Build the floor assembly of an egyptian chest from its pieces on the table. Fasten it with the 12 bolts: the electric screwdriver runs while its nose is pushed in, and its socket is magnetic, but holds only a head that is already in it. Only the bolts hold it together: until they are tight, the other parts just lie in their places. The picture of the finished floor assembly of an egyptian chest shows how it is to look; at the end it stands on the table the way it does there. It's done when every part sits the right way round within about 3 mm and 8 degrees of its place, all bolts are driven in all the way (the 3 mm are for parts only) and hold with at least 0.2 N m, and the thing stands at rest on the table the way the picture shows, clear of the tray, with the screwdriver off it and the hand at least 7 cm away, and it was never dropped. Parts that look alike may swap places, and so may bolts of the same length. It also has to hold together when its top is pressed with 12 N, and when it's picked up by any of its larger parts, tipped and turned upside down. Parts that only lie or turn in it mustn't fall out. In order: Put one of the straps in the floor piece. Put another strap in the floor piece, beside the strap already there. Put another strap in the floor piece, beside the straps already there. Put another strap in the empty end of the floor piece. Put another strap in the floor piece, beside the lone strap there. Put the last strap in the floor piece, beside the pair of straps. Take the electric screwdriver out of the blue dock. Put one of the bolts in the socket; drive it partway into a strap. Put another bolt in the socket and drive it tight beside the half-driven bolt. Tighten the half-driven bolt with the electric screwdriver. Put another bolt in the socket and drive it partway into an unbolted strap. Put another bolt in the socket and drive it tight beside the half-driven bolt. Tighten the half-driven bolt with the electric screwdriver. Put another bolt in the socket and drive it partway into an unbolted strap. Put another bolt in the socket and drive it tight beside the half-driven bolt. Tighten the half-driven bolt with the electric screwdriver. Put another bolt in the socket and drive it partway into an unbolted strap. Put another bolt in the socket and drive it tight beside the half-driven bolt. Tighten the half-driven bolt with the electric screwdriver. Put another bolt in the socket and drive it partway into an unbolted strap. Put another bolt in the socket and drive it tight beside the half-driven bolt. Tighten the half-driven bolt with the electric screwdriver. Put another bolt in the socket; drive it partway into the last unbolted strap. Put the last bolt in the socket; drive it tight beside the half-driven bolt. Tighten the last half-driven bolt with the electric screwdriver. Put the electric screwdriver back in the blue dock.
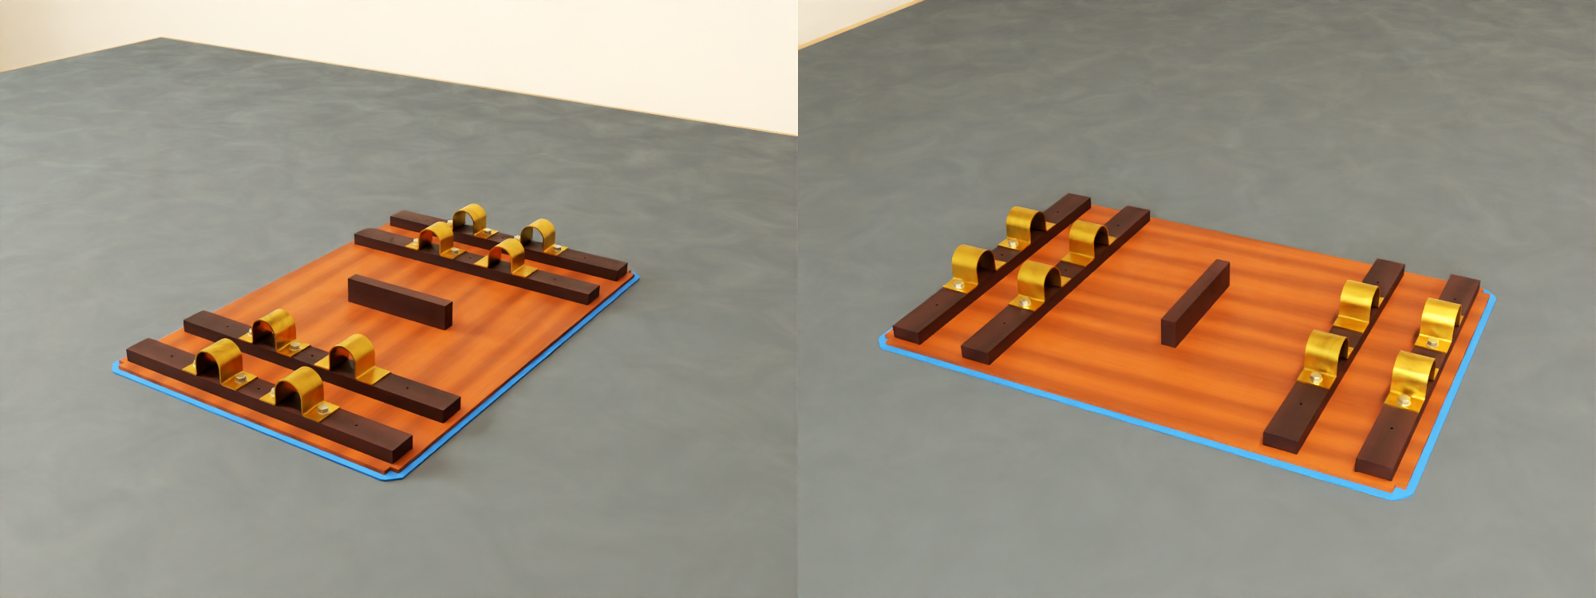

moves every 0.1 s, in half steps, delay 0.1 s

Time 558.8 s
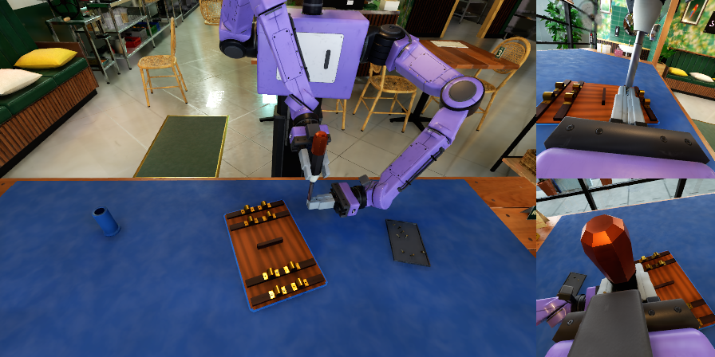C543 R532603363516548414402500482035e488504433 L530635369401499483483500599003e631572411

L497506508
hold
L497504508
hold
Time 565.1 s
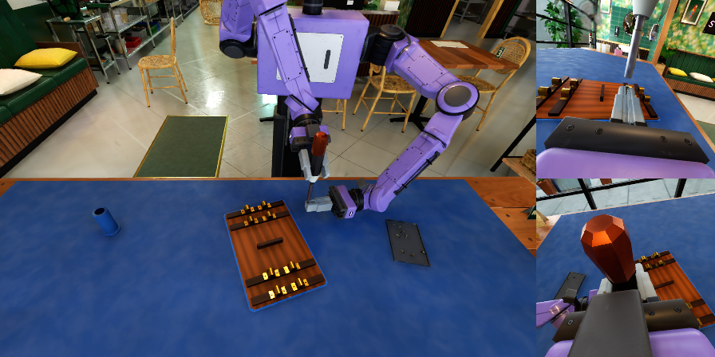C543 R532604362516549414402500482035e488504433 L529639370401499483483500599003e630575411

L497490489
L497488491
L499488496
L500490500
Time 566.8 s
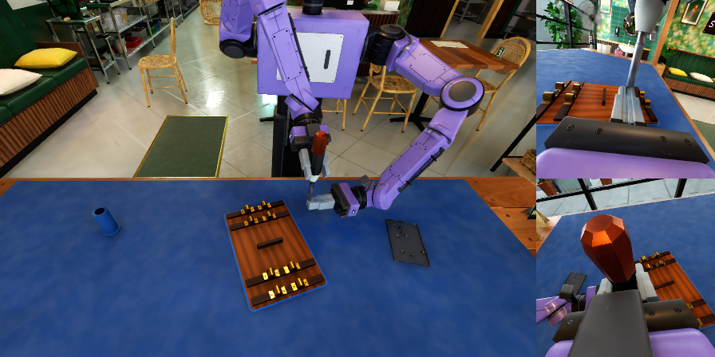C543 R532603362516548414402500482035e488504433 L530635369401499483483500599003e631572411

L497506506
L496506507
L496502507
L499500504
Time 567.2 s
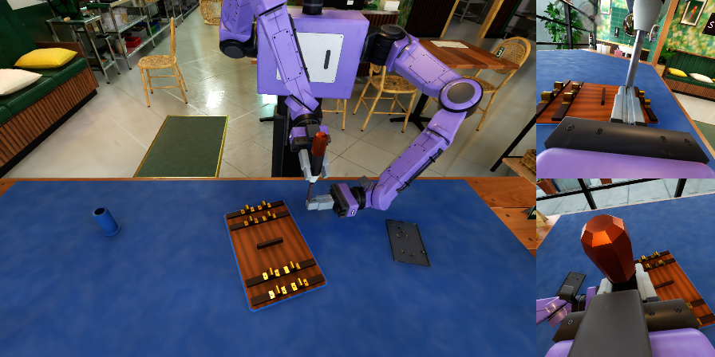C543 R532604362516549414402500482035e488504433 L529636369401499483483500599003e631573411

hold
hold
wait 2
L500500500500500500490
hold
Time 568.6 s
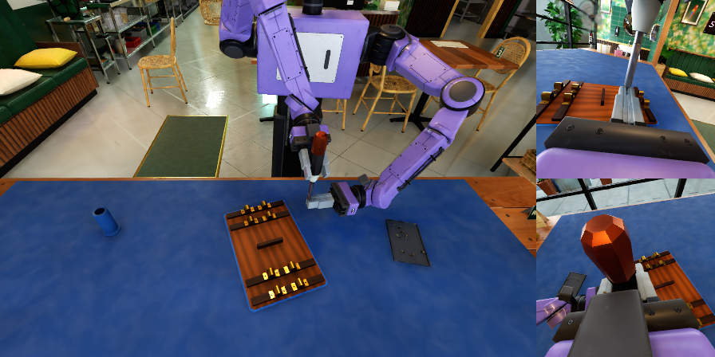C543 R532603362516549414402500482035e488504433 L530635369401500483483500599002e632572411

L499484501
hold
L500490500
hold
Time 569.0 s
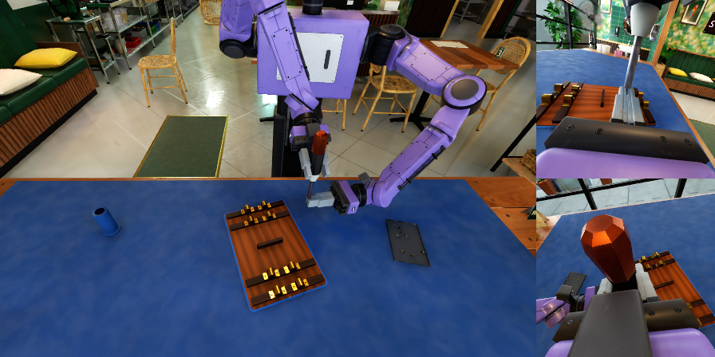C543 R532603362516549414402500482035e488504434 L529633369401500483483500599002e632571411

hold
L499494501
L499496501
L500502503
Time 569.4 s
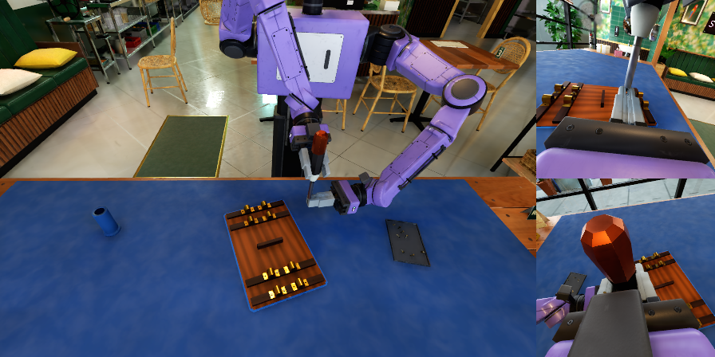C543 R532603362516549414402500482035e488504434 L529633369401500483483500599003e632570411

L500506503
L500506503
hold
hold
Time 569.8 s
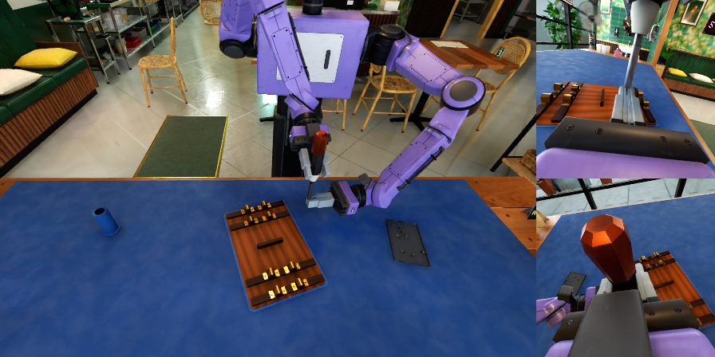C543 R532603363516549414402500482035e488504434 L529634370401499483483500599002e632572411

hold
hold
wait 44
L500498500500500500514
L500498500500500500508
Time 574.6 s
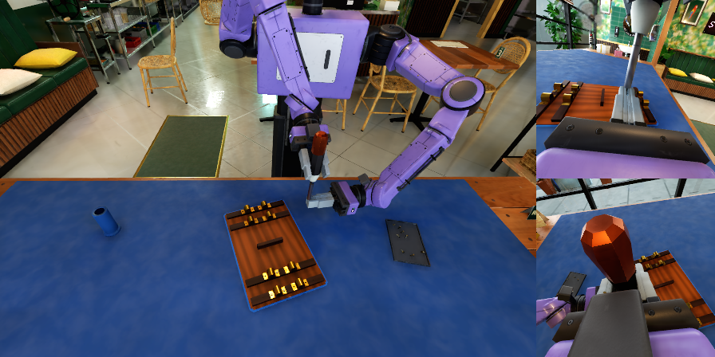C543 R532603363516549414402500482035e488504434 L530634370401500483483500599003e632572411

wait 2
L501500501
hold
L503502503
L504504501
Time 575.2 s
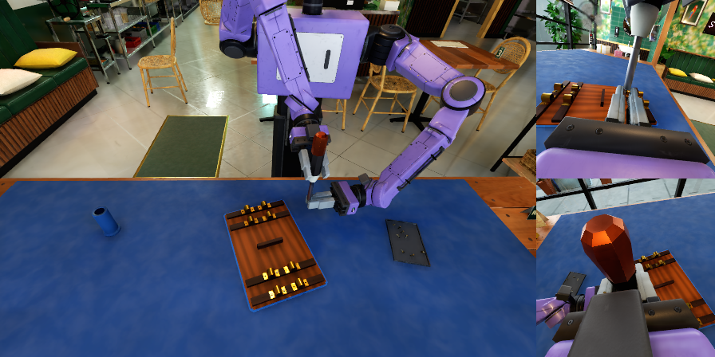C543 R532604363516549414402500482035e488504433 L530634370401499483483500599010e632571411

L510508504
R499494501 L518510504
R496492499 L532512507
R496490496 L548510509
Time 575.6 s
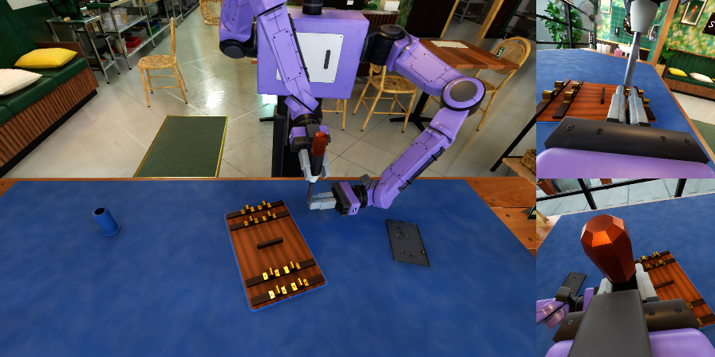C543 R532604362516549414402500482035e488504433 L531635370401499483483500599010e633572412

R487494482500498500500 L552508505500500497500
R476504462500496500500 L545508498500500494500
R460514439500492500500 L520510480502500487500
R446524422500490500500 L486514463503500477500
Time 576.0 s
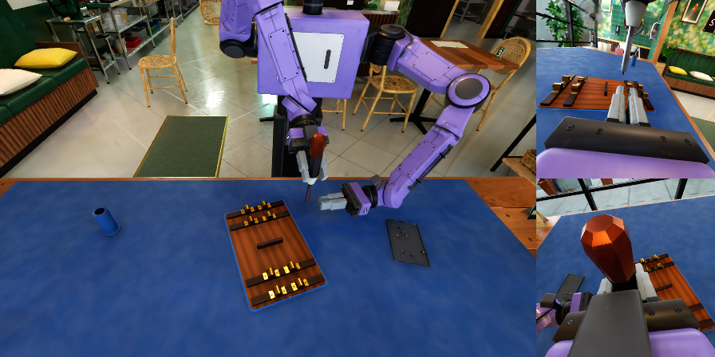C543 R529604357517549414402499480035e484505431 L540637370402502483483500599010e637570414

R434528410500490500500 L457518447506500469500
R429532405500490500500 L434522436506500463500
R429532402500488500500 L426524430506500460500
R430532400500488500500 L423522427506500458500
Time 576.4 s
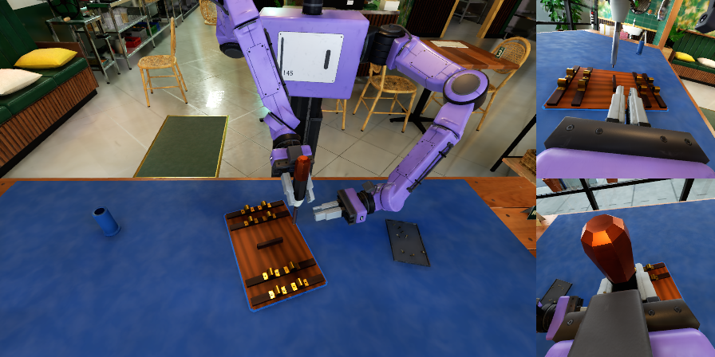C543 R518609341523549416404499474035e473513423 L531641360404522484483500599010e627565407

R430532403500488500500 L427522431506500460503
R431532407500490500500 L431524439505500465503
R437534419499490499500 L442528453504498473494
R450536435 L455534468502498482500
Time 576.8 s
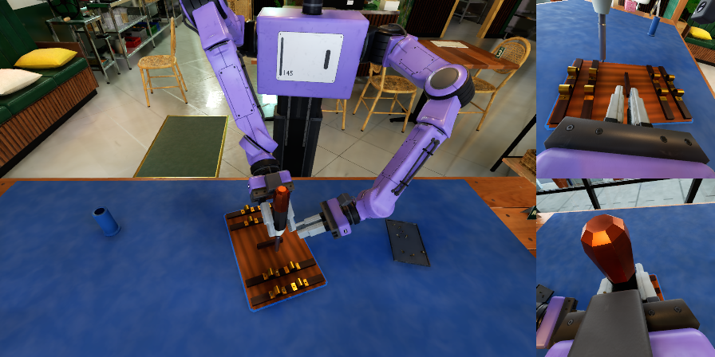C543 R508614326528549417405500468035e464522419 L521645350410540485484500599012e613561402

R465538456499496499500 L468536481500498489500
R483538477 L475538491
R494536491500498500500 L482534496
R500530500 L486526500500500500500
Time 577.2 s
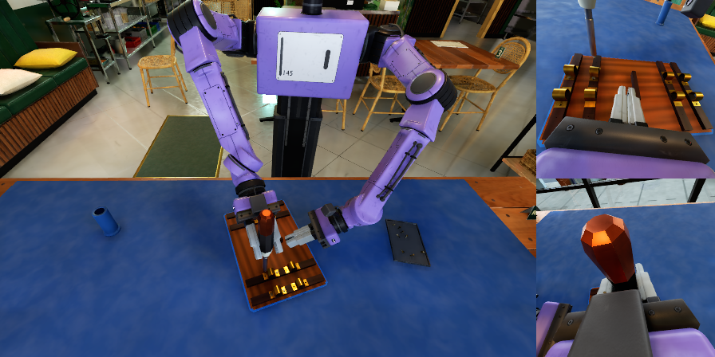C543 R502622318530548418406500466035e457535415 L515652346413546485483500599004e601565400

R501520501 L492518500
hold
hold
hold
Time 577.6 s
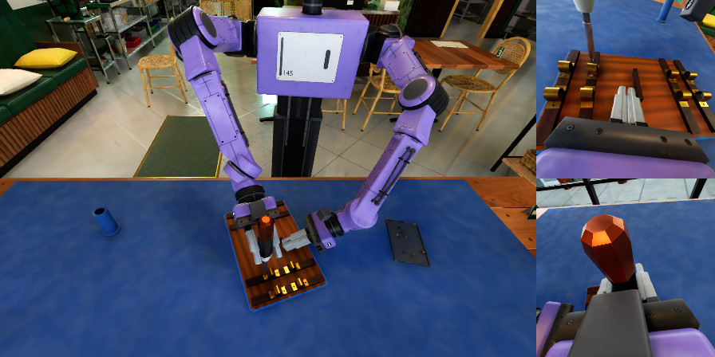C543 R502625318530548418406500465035e456537414 L514655346413546485483500599004e599568400

hold
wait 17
R499500501
R499502501
R500506503
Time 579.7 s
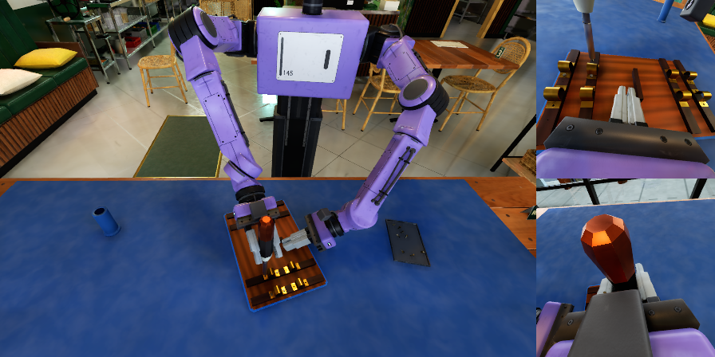C543 R502625318530548418406500465035e456538414 L514655346413546485483500599004e599568400

R501506501
R501508501
R501506501
R501506501
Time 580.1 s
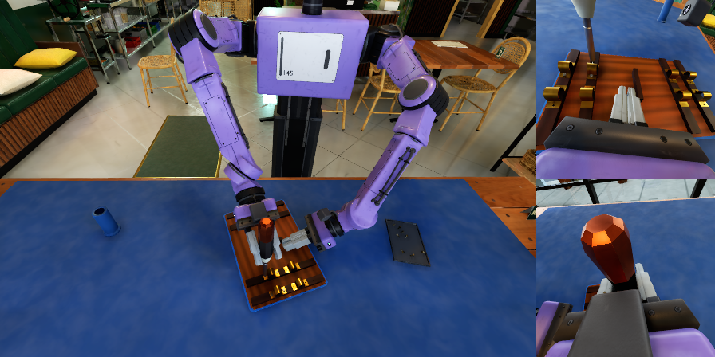C543 R502627318530548418406500465035e457539414 L514655346413546485483500599004e599568400

R501504501
R500504503
R499504501
R499504501
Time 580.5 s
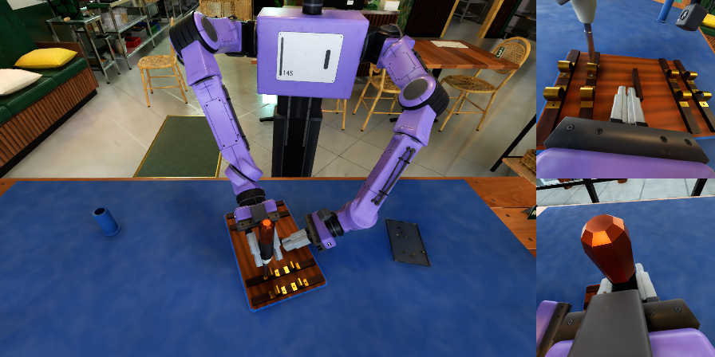C543 R503628318530548418406500465035e457540414 L514655346413546485483500599004e599568400

hold
R500502500
hold
hold
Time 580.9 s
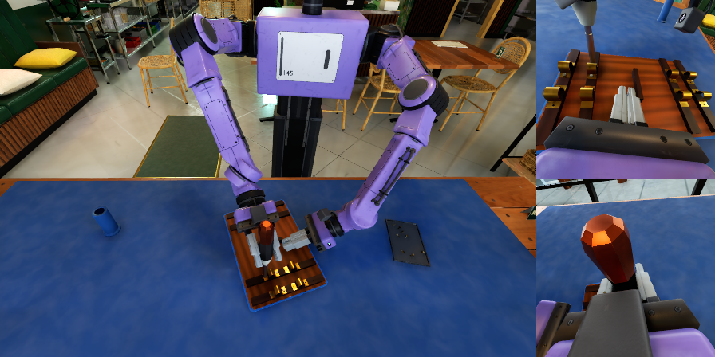C543 R503629318531548418406500465035e457540414 L514655346413546485483500599004e599568400

hold
hold
hold
hold
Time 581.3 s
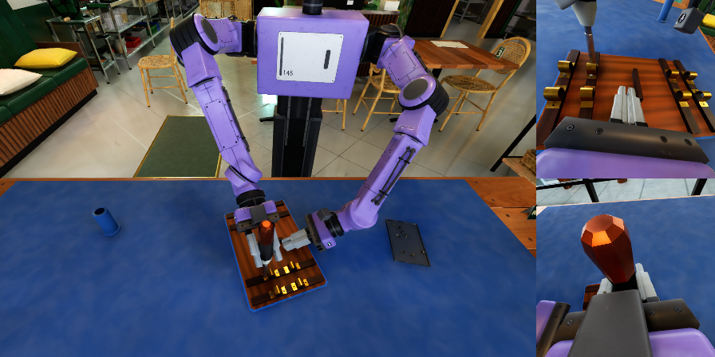C543 R503629318530548418406500465035e457540414 L514655346413546485483500599004e599568400

R500500503
R500502503
R500504500
hold
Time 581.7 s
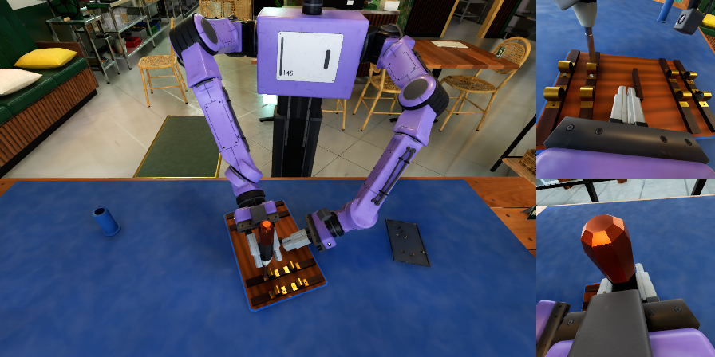C543 R503629318530548418406500465035e457541414 L514654346413546485483500599004e599568400

R500502497
R501502496
hold
R501502496
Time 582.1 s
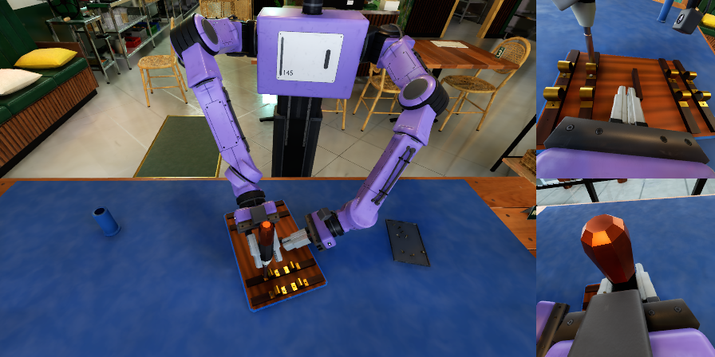C543 R503629318530548418406500465035e457541413 L514654346413546485483500599004e599568400

hold
hold
hold
hold
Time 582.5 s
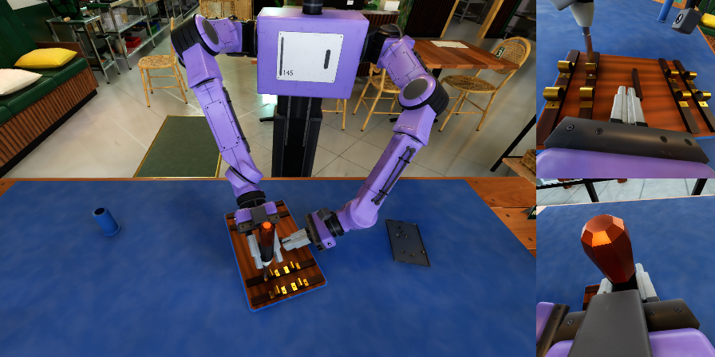C543 R503629317530549418406500465035e457541413 L514654346413546485483500599004e599568400

hold
hold
hold
R500502500
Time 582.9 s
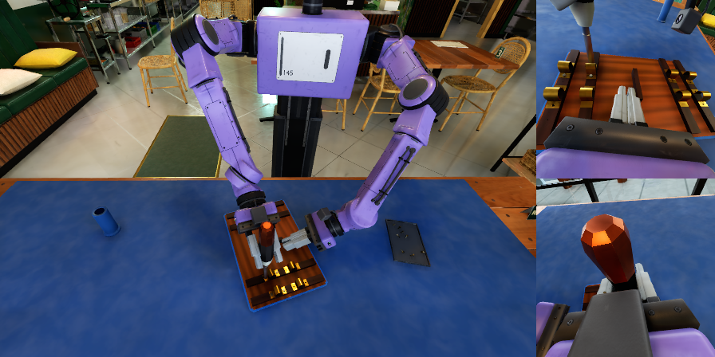C543 R503629317530549418406500465035e457541413 L514654346413546485483500599004e599568400

R500502503
R497502506
R497502506
R497502506
R497502506
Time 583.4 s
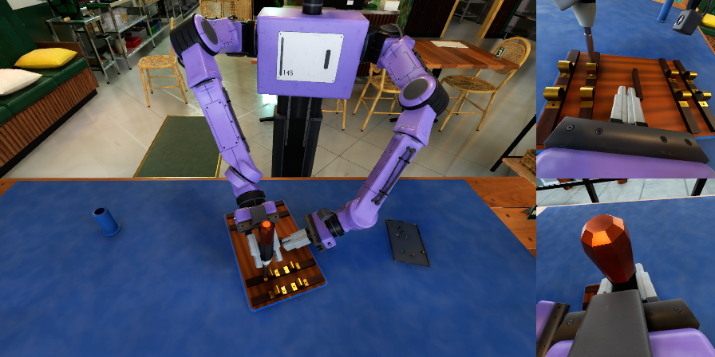C543 R503629318531548418406500465035e457541413 L514654346413546485483500599004e599568400

R497502506
hold
hold
hold
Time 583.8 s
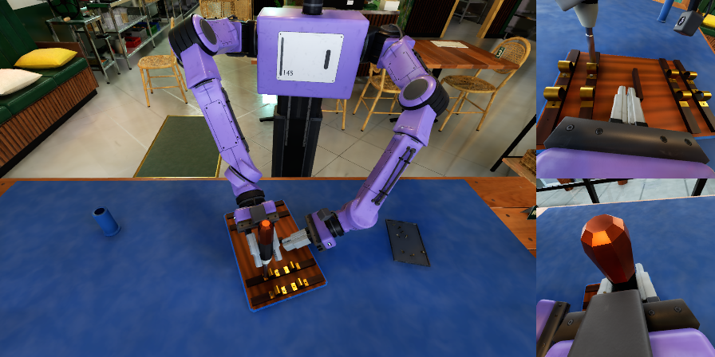C543 R502629318531547417406500465035e456541414 L514655346413546485483500599004e599568400

hold
hold
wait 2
R501502499
R503502497
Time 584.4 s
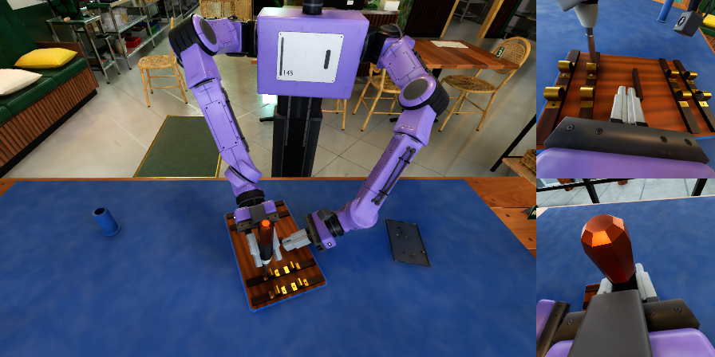C543 R502629318531547417406500465035e456541414 L514654346413546485483500599004e599568400

R504502496
R504502496
R504502496
R503500494
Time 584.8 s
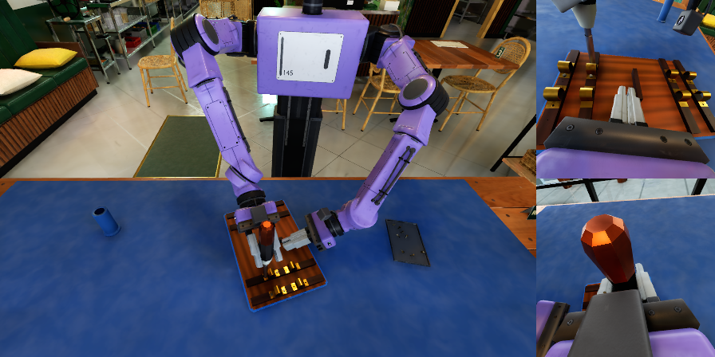C543 R503629318530549418406500465035e457541413 L514654346413546485483500599004e599568400

hold
hold
hold
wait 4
R500500500
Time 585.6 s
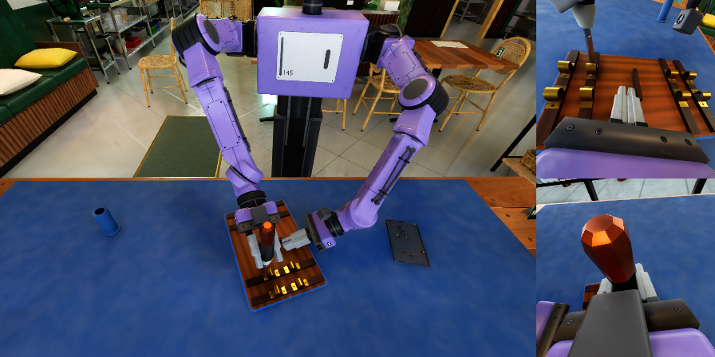C543 R503629318530549418406500465035e458541413 L514654346413546485483500599004e599568400

R499500501
R497502503e487510501 L500504500
R499506501 L500508500e492502500
R499510501 L500510500
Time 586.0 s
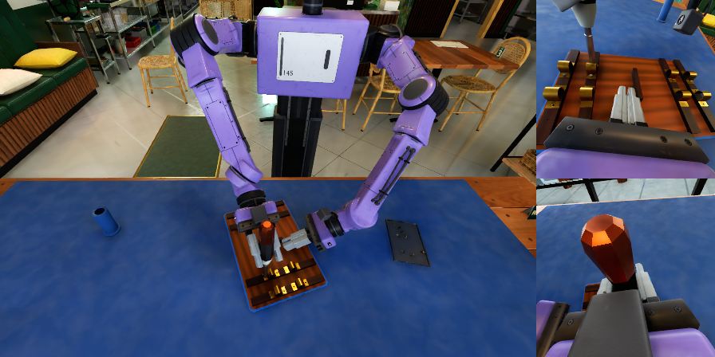C543 R503629318530548418406500465035e456541414 L514655346413546485483500599004e599568400

R500510500 L500508500
R500510500 L500510500
L501508499
R500508500 L501508499
